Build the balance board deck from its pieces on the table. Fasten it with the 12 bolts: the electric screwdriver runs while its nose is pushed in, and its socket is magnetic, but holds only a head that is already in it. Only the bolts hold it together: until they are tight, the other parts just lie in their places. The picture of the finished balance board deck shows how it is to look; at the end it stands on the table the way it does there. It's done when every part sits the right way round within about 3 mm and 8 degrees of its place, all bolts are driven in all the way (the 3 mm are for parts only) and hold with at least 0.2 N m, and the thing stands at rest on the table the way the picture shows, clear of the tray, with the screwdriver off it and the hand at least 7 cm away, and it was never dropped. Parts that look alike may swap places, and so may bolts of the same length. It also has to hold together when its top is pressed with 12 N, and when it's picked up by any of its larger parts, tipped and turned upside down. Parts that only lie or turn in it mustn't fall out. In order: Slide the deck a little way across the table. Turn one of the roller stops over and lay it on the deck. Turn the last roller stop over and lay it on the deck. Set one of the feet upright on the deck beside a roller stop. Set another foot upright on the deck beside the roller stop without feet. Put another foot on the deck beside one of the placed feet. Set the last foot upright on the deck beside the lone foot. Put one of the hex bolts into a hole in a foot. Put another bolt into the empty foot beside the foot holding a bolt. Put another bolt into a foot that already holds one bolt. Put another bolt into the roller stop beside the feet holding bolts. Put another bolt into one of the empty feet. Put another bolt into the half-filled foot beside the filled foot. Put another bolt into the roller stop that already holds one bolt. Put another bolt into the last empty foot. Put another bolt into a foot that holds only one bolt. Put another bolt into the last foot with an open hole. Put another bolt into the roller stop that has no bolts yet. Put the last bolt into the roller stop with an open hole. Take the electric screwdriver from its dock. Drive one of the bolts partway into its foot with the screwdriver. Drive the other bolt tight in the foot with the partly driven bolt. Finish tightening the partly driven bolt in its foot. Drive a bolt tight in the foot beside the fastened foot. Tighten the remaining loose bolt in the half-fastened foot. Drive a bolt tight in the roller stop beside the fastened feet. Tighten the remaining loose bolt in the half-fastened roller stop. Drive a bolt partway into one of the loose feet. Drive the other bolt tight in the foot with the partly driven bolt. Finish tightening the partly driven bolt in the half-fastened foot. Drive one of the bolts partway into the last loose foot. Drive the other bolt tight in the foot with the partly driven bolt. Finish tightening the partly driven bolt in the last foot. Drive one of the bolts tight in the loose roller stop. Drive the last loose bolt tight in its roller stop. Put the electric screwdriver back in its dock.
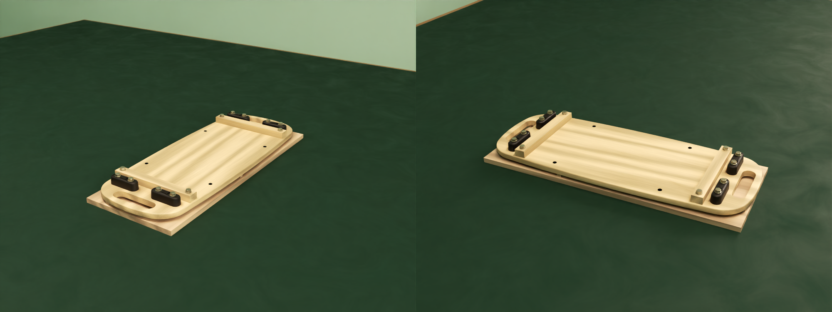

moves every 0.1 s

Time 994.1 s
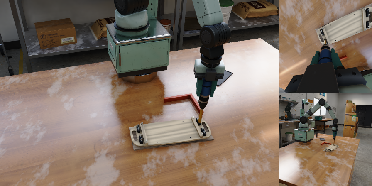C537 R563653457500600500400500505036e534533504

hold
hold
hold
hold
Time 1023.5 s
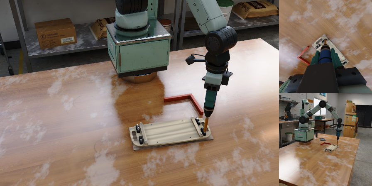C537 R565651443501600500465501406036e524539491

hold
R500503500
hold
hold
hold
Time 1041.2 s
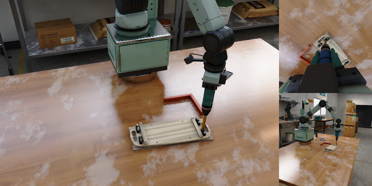C537 R564653447500600500465500406036e525538493

hold
hold
hold
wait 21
R499503501
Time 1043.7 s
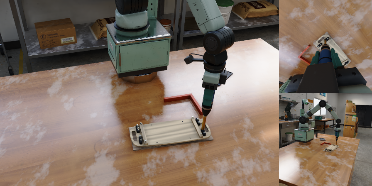C537 R564653447500600500465500406036e525538493

R499500501
R500498499502500500500
R501498493507500500500
R501501488511500500500
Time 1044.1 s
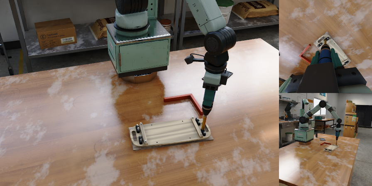C537 R564652446500600506465505406036e525539492

R502503483515501500500
R502504481516500500500
R502506480516500500500
R502507480515500499500
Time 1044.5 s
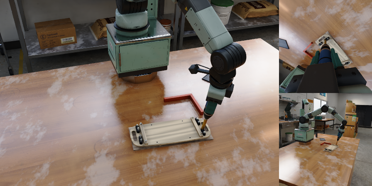C537 R565653438498596529465527410036e524554480

R502507481515501499500
R501506484512501499500
R501501490506501499500
R501495497500500499500
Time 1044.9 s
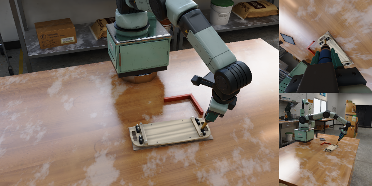C537 R565655433499590543465540416036e525572473

R501488504494500499500
R500485508491500500500
R499489506492500500500
R499494504494500500500
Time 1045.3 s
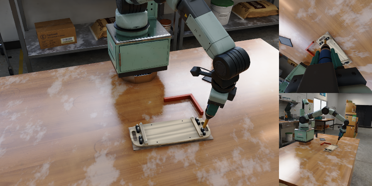C537 R565651435500594534465531412036e524560477

R499495504492500500500
R500494505489500500500
R500493506485500499500
R499494506484500499500
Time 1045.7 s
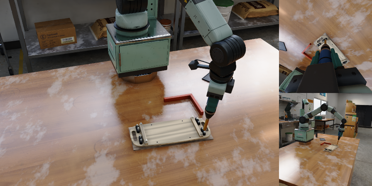C537 R565649437500599516465515407036e523550483

R499494505486500499500
R499496504489500500500
R500497503492500500500
R500498502495500500500
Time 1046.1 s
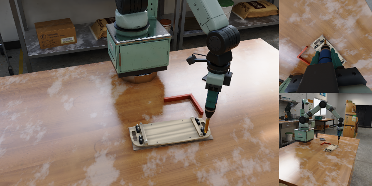C537 R564648439501600501465501406036e524541490

hold
hold
hold
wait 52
R499500501
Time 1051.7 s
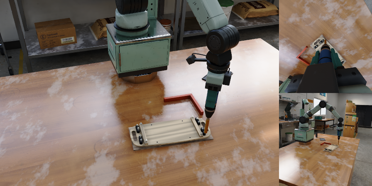C537 R564648439501600500465500406036e524540491

R496501502
R494502503
R492502504
R494502504
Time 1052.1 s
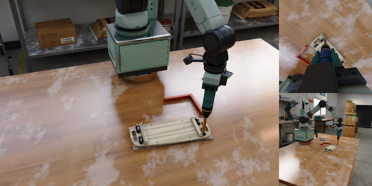C537 R562649440501600500465500406036e523539491

hold
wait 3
R499499500
hold
R500499500
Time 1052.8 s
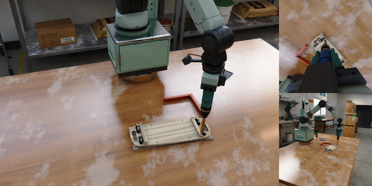C537 R561650441501600500465500406036e522539491

R501500500
R500501500
R500501500
hold
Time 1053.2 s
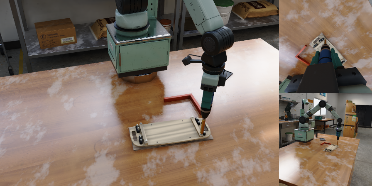C537 R561650440501600500465500406036e523539491

R500501501
hold
hold
hold
R500500500
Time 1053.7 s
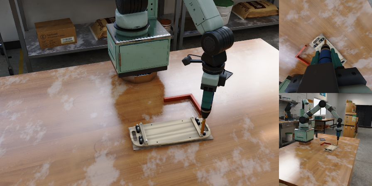C537 R561650441501600499465500406036e523539491

hold
hold
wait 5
R500500501500501500500
R500500501500508500500
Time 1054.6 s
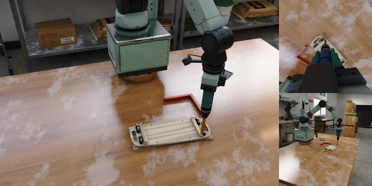C537 R561650441501600499464500407036e523539491

R499500501500515500500
R499500500501519500500
R499500499500519500500
R501499500500519500500
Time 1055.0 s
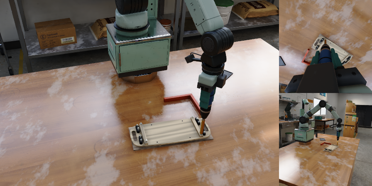C537 R561651441501600500443500418036e525539492

R500499501500519500500
R500500500500520500500
R500501500500520500500
R500501500500519500500
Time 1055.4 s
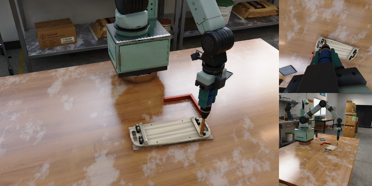C537 R561651441500600499420500439036e527539494

R500501500500519500500
R500500500500519500500
R500500500500519500500
R500500500500519500500
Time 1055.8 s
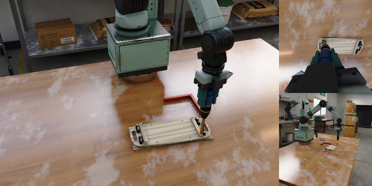C537 R561651441500600499407500463036e530539495

R500501500500519500500
R500500500500519500500
R500500500500520500500
R500500500500520501500
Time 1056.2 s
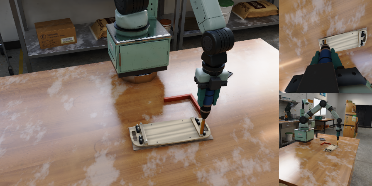C537 R561651441500600499400500490036e532539496

R500500500500518500500
R500501501500511500500
R500500500500504500500
R500500500500501501500
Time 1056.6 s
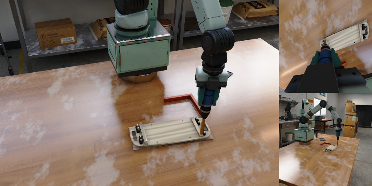C537 R561651441500600499400500504036e534539497

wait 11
R500501500
R500502500
R500503500
hold
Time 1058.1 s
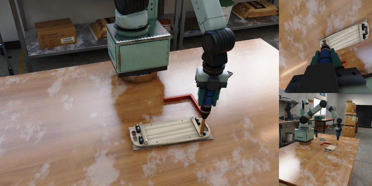C537 R561651441500600499400500504036e534539497

R499503500
hold
hold
R500503501
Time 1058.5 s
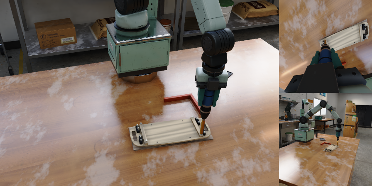C537 R561651440500600500400500504036e534539497

hold
hold
R499503500
R499504500
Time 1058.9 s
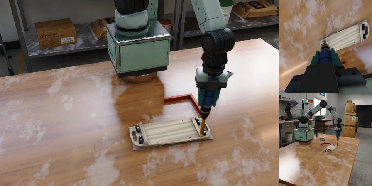C537 R561651441500600499400500504036e534539497

hold
hold
hold
hold
